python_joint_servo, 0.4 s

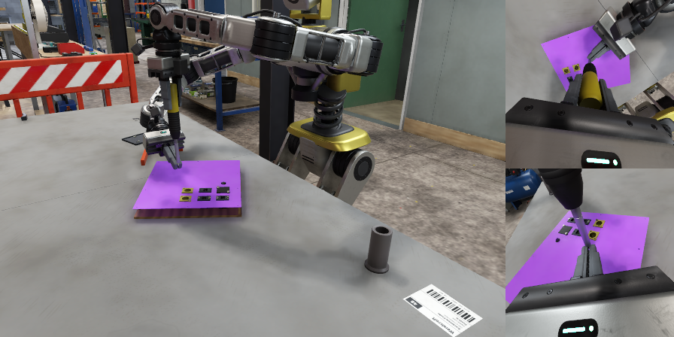R joints 64 40 -89 83 -38 41 -87, 472 -26 79, 0 90 -44, 100 0 0, 2. L joints 100 7 -86 73 -82 97 7, 474 -16 252, 0 0 -100, -87 -50 0, 30. Torso joints 376. Base. Camera 836 921 485, -50 -77 -39, -84 55 0
right.servo_j([1.120, 0.689, -1.557, 1.446, -0.664, 0.716, -1.525])
right.gripper.move(0.002)
left.servo_j([1.739, 0.120, -1.508, 1.274, -1.437, 1.701, 0.119])
left.gripper.move(0.030)
torso.move(0.376)
base.move(0.000, 0.000, 0.000)

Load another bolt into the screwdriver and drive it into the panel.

right.gripper.move(0.012)
left.servo_j([1.738, 0.121, -1.506, 1.275, -1.434, 1.699, 0.122])
left.gripper.move(0.020)
